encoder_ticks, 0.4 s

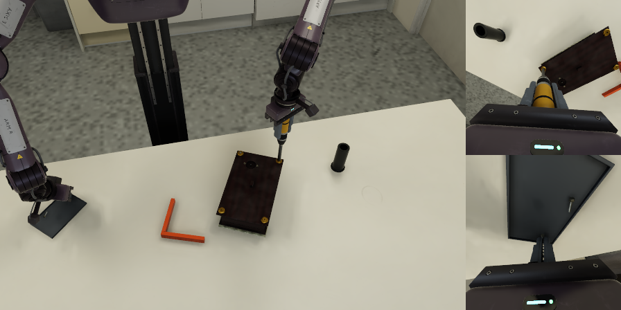R joints 56 35 -121 48 -55 26 -51, 328 -347 18, -44 16 -88, -35 -94 0, 2. L joints 69 71 -94 107 -69 -14 -30, 388 339 224, -1 1 -100, 45 -89 -1, 30. Torso joints 917. Base. Camera 1161 30 1100, -63 13 -77, 21 98 -1
2685,2449,674,2598,1422,2348,1473,2,2829,2856,976,3261,1267,1894,1710,30,917,0,0,2048

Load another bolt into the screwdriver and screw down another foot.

2685,2450,674,2601,1423,2346,1474,0,2824,2857,973,3259,1279,1891,1705,0,917,0,0,2048
